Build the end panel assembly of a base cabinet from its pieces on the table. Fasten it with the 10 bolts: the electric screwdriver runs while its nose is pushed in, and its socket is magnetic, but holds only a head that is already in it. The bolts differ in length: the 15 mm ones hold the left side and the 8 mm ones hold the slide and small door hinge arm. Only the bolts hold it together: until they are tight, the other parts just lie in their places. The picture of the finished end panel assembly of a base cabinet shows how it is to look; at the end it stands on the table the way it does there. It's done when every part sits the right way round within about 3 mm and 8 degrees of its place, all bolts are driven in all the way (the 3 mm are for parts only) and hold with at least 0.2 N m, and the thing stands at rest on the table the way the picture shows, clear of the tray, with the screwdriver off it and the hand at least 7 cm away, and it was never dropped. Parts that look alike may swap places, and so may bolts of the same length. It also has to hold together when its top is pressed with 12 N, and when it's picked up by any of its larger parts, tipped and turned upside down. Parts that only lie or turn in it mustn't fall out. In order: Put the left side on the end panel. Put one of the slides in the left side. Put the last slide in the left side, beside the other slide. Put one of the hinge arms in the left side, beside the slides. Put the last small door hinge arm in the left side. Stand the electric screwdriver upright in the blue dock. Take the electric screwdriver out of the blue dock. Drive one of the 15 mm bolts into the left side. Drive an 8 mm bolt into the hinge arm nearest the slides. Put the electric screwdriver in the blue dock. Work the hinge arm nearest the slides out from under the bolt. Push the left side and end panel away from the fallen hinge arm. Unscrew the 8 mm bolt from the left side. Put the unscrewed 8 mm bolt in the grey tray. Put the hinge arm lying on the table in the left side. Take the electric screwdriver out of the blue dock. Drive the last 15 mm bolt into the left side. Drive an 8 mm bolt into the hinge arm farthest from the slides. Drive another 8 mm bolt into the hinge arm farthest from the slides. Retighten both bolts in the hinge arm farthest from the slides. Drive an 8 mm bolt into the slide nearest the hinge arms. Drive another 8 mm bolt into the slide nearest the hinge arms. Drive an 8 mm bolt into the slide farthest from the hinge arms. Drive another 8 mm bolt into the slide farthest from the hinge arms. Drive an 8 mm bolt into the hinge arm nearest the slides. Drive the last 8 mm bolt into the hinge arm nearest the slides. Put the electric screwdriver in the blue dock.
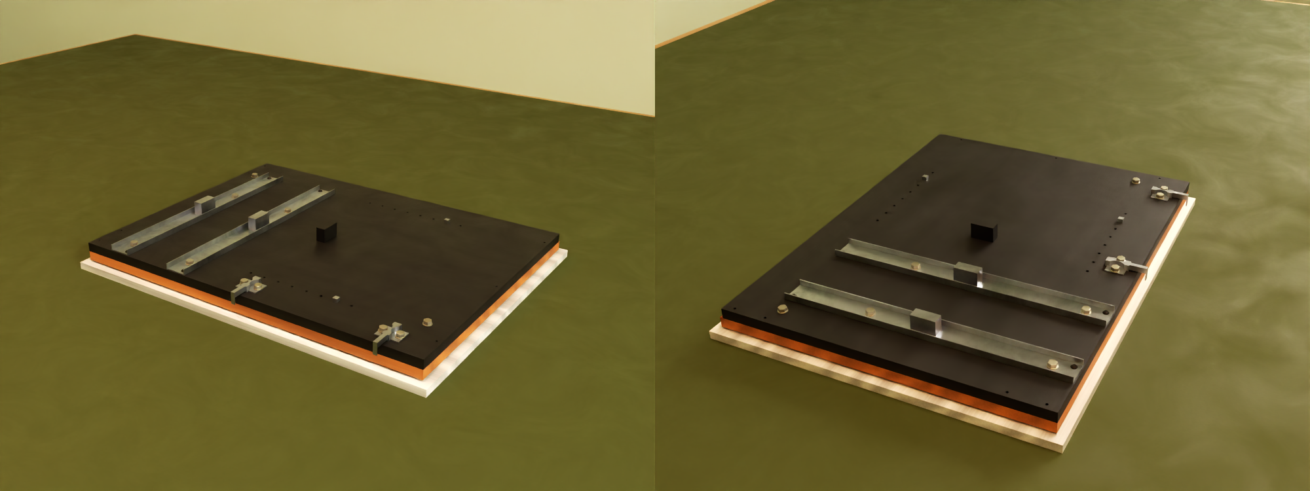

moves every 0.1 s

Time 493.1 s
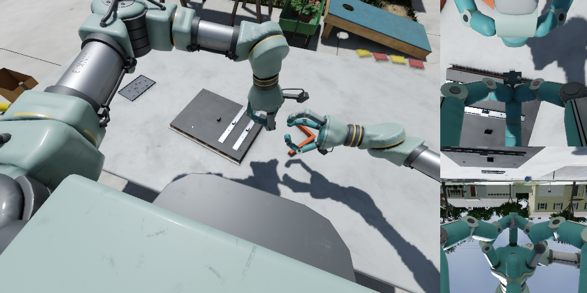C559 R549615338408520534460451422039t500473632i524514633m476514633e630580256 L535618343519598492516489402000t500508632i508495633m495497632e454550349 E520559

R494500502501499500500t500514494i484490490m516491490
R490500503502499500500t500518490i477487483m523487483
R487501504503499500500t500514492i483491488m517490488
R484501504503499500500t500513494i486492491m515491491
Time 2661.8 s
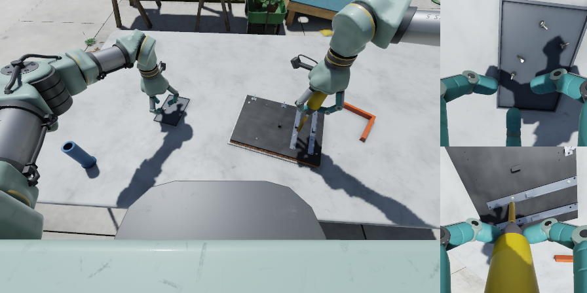C559 R569608348502600499591499542028t500476631i518509632m481510632e619536301 L445641380500600500595500532038t500529633i523487633m477487633e413566318 E500559

L498503498500501500500t500494500i496503500m504502500
L498504498t500491500i493504500m507504500
L498506498500502500500t500490500i491505500m509505500
L499507498500502500500t500490500i496502500m504503500
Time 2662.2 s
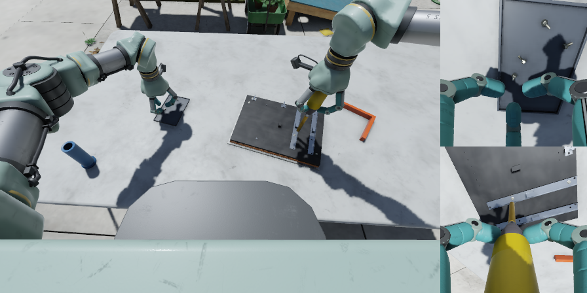C559 R569608348502600500591499542028t500476631i518509632m481510632e619536301 L444643380500600500595500531019t500518633i515491633m485491633e413567318 E500559

L499507498500502500500t500493500i495503500m504503500
L499507498t500498500i497502500m503502500
L499507498t500500499i496502498m504502498
L499507499501501500500t500494495i489506492m512506492
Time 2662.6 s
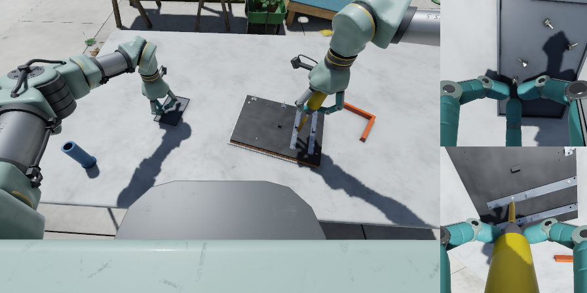C559 R569608348502600500591499542028t500476631i518509632m481510632e619536301 L444646380500600500595500530011t500514633i512493633m488493633e414569318 E500559

L500505499t500488492i484509487m517509487
L500503499m514508489
Lt500504503i504497504m495497504
Lt500505504
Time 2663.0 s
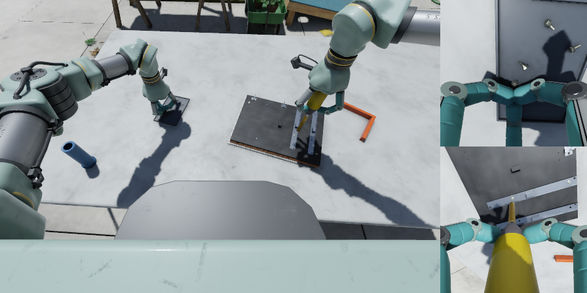C559 R569608348502600499591499542028t500476631i518509632m481510632e619536301 L444647380500600501596500529001t500509630i507496630m493497629e414570318 E500559

Lm495497504
Lt500502502
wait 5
Rm524484478 L499499498
L499501498
L498502498
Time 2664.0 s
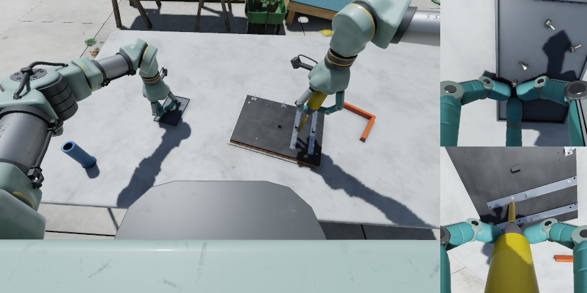C559 R569608348502600500591499542028t500476631i518509632m480510632e619536301 L444647380500600501596500529009t500513633i511494632m489494632e414570318 E500559

L498503499
L499503499
L499502499
L500502499
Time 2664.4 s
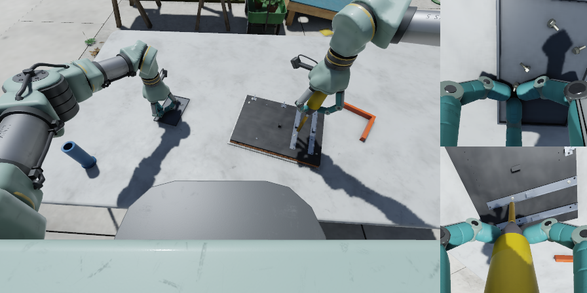C559 R569608348502600500591499542028t500476631i518509632m480510632e619536301 L444649380500600501596500529009t500513633i511494632m489494632e414571318 E500559

L500498498
L500498498i501500501
hold
Li501500501
hold
Li501500501
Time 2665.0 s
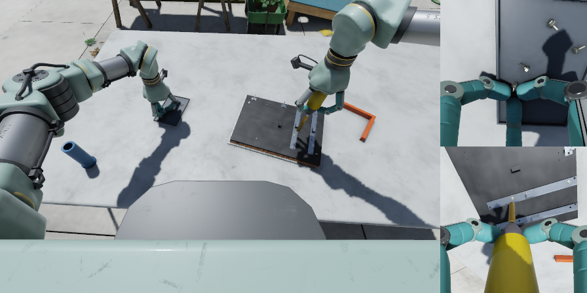C559 R569608348502600500591499542028t500476631i518509632m480510632e619536301 L444649380500600501596500529009t500513633i511494632m489494632e414570318 E500559

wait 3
Lt500499500i500500501m501500501
Li499500501
Lt500498498i497501498m503501498
Lt500499500i499500500m501501500
Lt500499500
Lm500500501
Ri476485478 L499499498
L499500498
hold
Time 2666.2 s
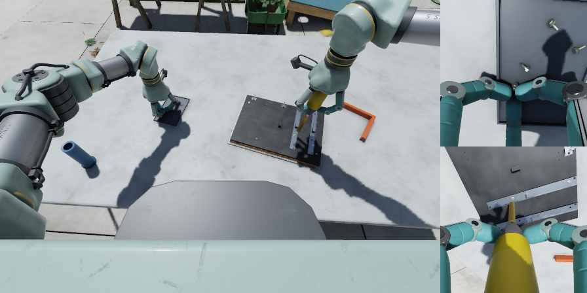C559 R569608348502600500591499542028t500476631i518509632m480510632e619536301 L444649380500600501596500529005t500511633i509495632m491495633e414570318 E500559

L499501499
hold
L500498498
L500498498
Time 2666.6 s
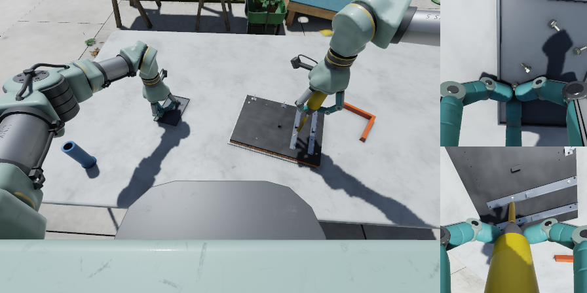C559 R569608348502600500591499542028t500476631i518509632m480510632e619536301 L444649380500600501596500529005t500511633i509495632m491495633e414571318 E500559

hold
Rt500521487
Rm525485478 Li501500501
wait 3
Lt500498500i499500501m502501500
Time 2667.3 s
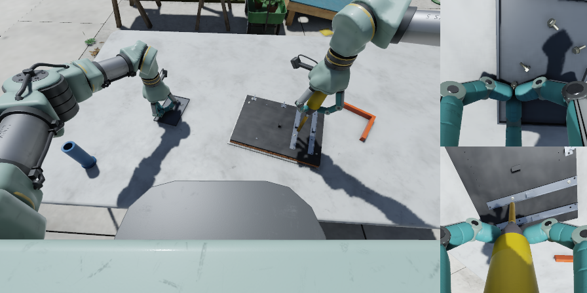C559 R569608348502600500591499542028t500476632i518509632m480510632e619536301 L444649380500600501596500529005t500511633i509495633m491495633e414570318 E500559

Lt500495500i496502500m505503500
hold
Lt500499500i499500500m502501500
Lt500498498i496502497m504502497
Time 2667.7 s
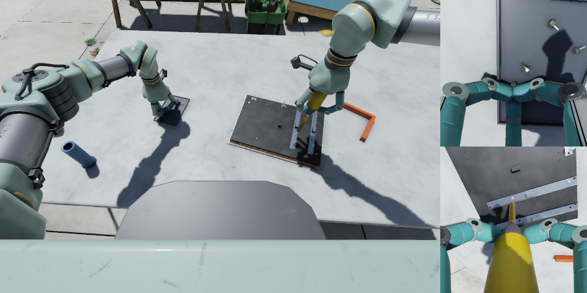C559 R569608348502600500591499542028t500476632i518509632m480510632e619536301 L444649380500600501596500529000t500508633i507496633m493496634e414570318 E500559

Lt500496497i495503496m505503495
Li494503496m506503495
hold
hold
hold
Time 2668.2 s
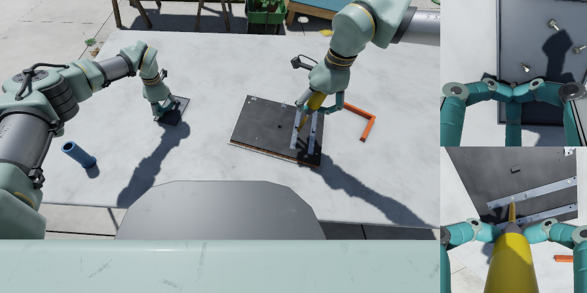C559 R569608348502600499591499542028t500476632i518509632m480510632e619536301 L444649380500600501596500529000t500507633i507496633m494496633e414570318 E500559

hold
hold
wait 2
Rm525484477
Rt500521486
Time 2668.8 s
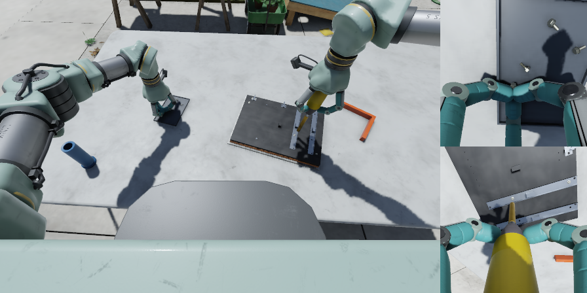C559 R569608348502600500591499542028t500476632i518509632m480510632e619536301 L444649380500600501596500529000t500507633i507496633m494496633e414570318 E500559

hold
hold
hold
hold
hold
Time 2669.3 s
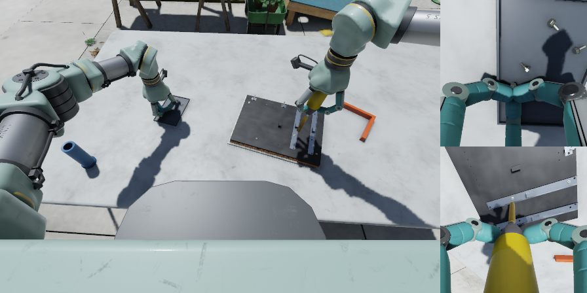C559 R569608348502600500591499542028t500476631i518509632m480510632e619536301 L444649380500600501596500529000t500507633i507496633m494496633e414570318 E500559

hold
hold
Lt500496497i494504496m506504495
Lt500495497i493504495m507504495
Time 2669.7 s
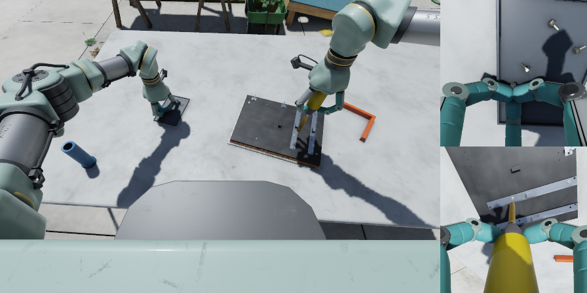C559 R569608348502600500591499542028t500476631i518509632m480510632e619536301 L444649380500600501596500529000t500507633i507496633m494496633e414570318 E500559

Lt500496497i494504496m506504495
Lt500496498m505503496
hold
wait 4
R496496499500501501500
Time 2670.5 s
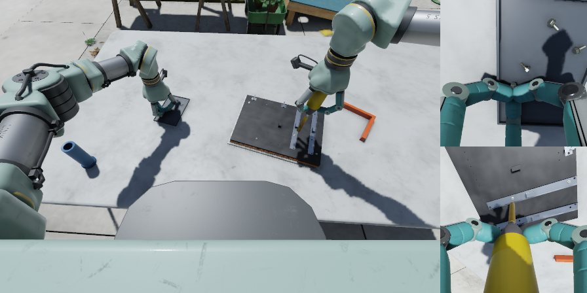C559 R569608348502600499591499542028t500476631i518509632m480510632e619536301 L444649380500600501596500529000t500507633i507496633m494496633e414570318 E500559

R492494500500502501500 L499497499
R483490501499505503500 L500494499
R474487501498508505500 L500489499
R462482502497512507500 L500481498
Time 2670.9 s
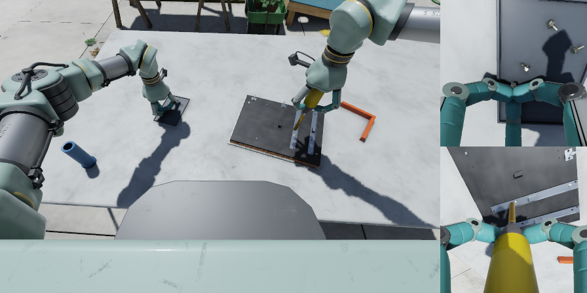C559 R566607348500600499592500539028t500476631i518509632m480510632e618536302 L444648380500600501596500529000t500507633i507496633m494496633e414570318 E500559

R452479503497515509500 L499474498
R444475504496517510500 L501467497500502498500
R440474504496519511500 L504463495501505496500
R439474504495519512500 L510462490502510491500
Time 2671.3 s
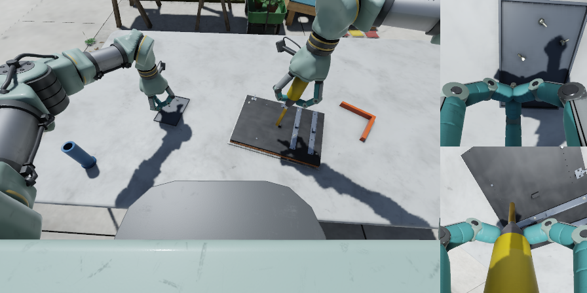C559 R550600350489599496597511522028t500476631i518509632m480510632e611536308 L445639380501600501596499528000t500507633i507496633m494496633e411565318 E500559

R439474504494520512500 L517465485504515487500
R439473505493519512500 L526472479507521482500
R438472505493519512500 L532478474509526478500
R439473504492519512500 L537485470512530474500
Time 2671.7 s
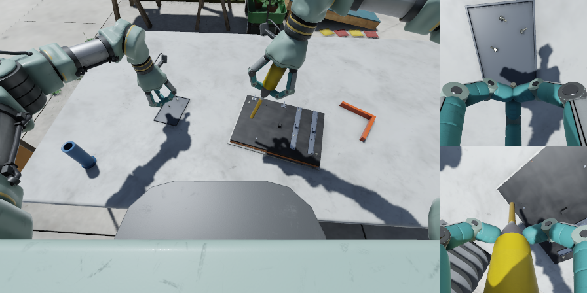C559 R531593351476597493597524501028t500476631i518509632m480510632e602537314 L452630375517598505598482509000t500507633i507496633m494496633e402563313 E500559

R440474504492519511500 L541488468515532472500
R445476504492517510500 L543488467518532471500
R452478503493514509500 L545487467521531472500
R463482502495511507500 L545487466524530472500
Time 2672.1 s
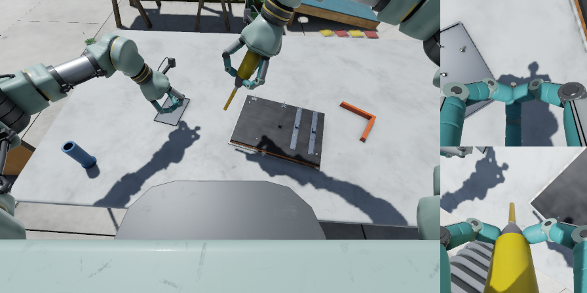C559 R514586353465593490592533481028t500476631i518509632m480510632e593537319 L465627366547588510586457472000t500507633i507496633m494496633e393570305 E500559

R474485501497508505500 L546488466526528472500
R485490500498505503500 L545489467527526473500
L544488470527523475500
L539486475525519478500
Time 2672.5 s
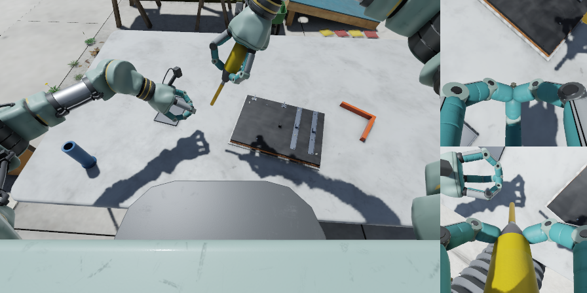C559 R507583354460591490589536473028t500476631i518509632m480510632e589538321 L480623357572567515560450438000t500507633i507496633m494496633e389581297 E500559

L535483480522515482500
L527482485516510487500
L521483490511507491500t500496497m506504495
L514486494t500495497i493504495
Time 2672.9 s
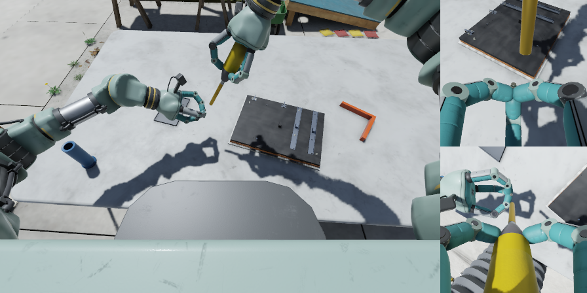C559 R506583354460591490589536473028t500476631i518509632m480510632e589538321 L489619352583553516543455422000t500507633i507496633m494496633e389588294 E500559

L509489497m507504495
hold
Lt500496498i494503497m505503496
hold
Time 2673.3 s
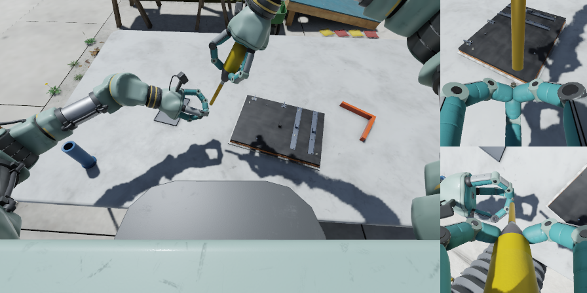C559 R506583354460591490589536473028t500476631i518509632m480510632e589538321 L491616351585550516540456419000t500507633i507496633m494496633e389588294 E500559

Li494504496
Lt500495497i493504495m506504495
Lt500495496m507505494
Ri477485479 Lt500496497i494504496m505504496
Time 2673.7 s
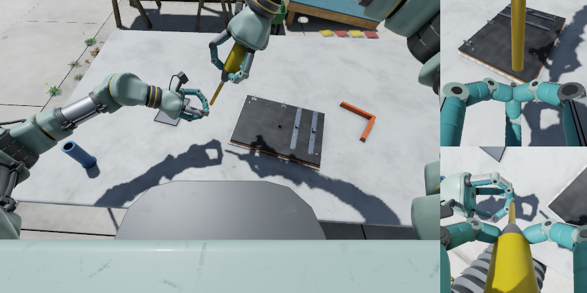C559 R506583354460591490589536473028t500476631i518509632m480510632e589538321 L492616351585550515540456419000t500507633i507496633m494496633e389588294 E500559

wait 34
Ri476485479
hold
hold
hold
hold
hold
hold
hold
L501497498
L502496498500500498500
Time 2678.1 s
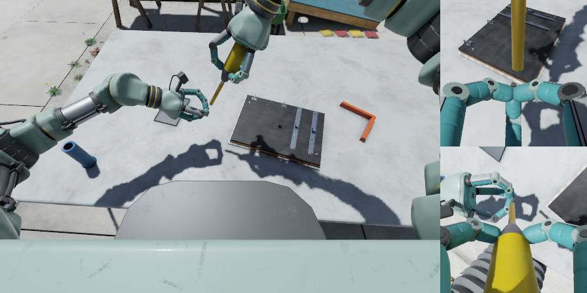C559 R506583354460591490589536473028t500476631i518509632m480510632e589538321 L492616351585550515540456419000t500507633i507496633m494496633e389588294 E500559

L503494498499499497500
L504492497498499495500
L505491497498498495500
R500498498501499500500 L505490496498499494500
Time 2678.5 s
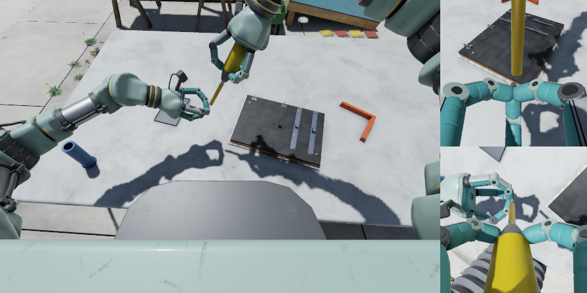C559 R506583354460591490589536473028t500476631i518509632m480510632e589538321 L492614351587546516539454420000t500507633i507496633m494496633e390589294 E500559

L505491497498499495500
R501498498501497500500t500520487 L504491498
R501498499505488501500 L503493498
R501498499511475503500 L502494498
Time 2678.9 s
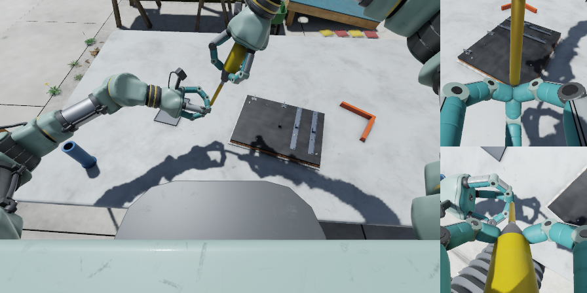C559 R506583353460591490590537477028t500476631i518509632m480510632e589538321 L494612351589543516538451422000t500507633i507496633m494496633e390590294 E500559

R501498499518461504500
R501498499523451505500
R501498499518462504500
R501498499508483502500
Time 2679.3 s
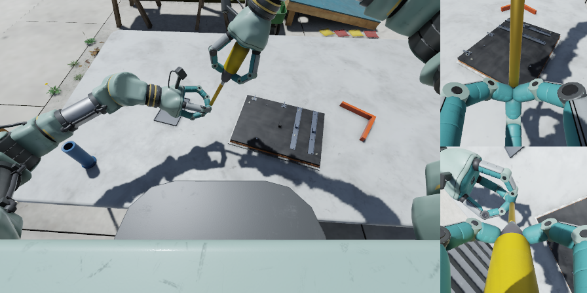C559 R506583353460591490588541522028t500476631i518509632m480510632e589537321 L494611351589543516538451422000t500507633i507496633m494496633e390590294 E500559

R501498499494512499500 L501498499
R501498498483537496500
R500498498476553494500
R500498498473561493500 L501498499
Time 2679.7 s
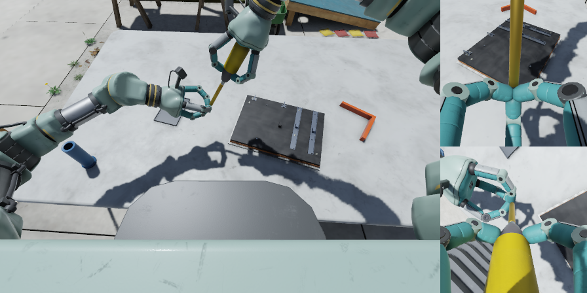C559 R506583354460591490591541506028t500476631i518509632m480510632e589537321 L494611351589543516538451422000t500507633i507496633m494496633e390590294 E500559

R500497498472563493500 L501498499
R500497498472563493500
R500497498477551495500 L501498499
R500498498485534496500
